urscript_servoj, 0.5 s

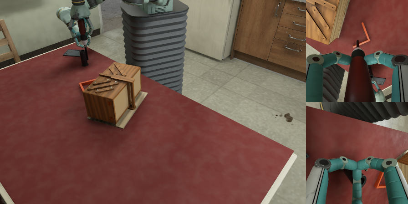R joints 64 24 -72 76 -117 111 100, 465 -66 111, -42 36 -83, 4 93 38, 0, tips 0 -8 131, 7 3 132, -7 4 132. L joints 113 49 -103 96 -114 114 18, 510 299 339, 2 2 -100, 99 17 2, 26, tips 0 23 132, 18 -9 132, -17 -8 132. Torso joints 398. Base. Camera 634 1547 835, -29 -74 -61, -93 37 -1
servoj([1.1181, 0.4231, -1.2552, 1.3341, -2.0431, 1.9406, 1.7415]) # right
rq_move(255) # right
set_thumb([0.000, -0.008, 0.131]) # right
set_index([0.007, 0.003, 0.132]) # right
set_middle([-0.007, 0.004, 0.132]) # right
servoj([1.9643, 0.8503, -1.7945, 1.6748, -1.9920, 1.9824, 0.3151]) # left
rq_move(209) # left
set_thumb([0.000, 0.023, 0.132]) # left
set_index([0.018, -0.009, 0.132]) # left
set_middle([-0.017, -0.008, 0.132]) # left
set_torso([0.398])
set_base([0.000, 0.000, 0.0000])

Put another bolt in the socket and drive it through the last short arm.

servoj([1.0205, 0.2727, -1.1058, 1.1761, -1.8314, 1.8498, 1.4886]) # right
set_thumb([0.000, -0.007, 0.131]) # right
set_index([0.003, 0.002, 0.129]) # right
set_middle([-0.003, 0.002, 0.130]) # right
servoj([1.8834, 0.6691, -1.6584, 1.8764, -1.9686, 1.9598, 0.7261]) # left
rq_move(235) # left
set_thumb([0.000, 0.008, 0.123]) # left
set_index([-0.001, 0.003, 0.116]) # left
set_middle([0.000, 0.001, 0.119]) # left
set_base([0.000, 0.000, 0.0004])
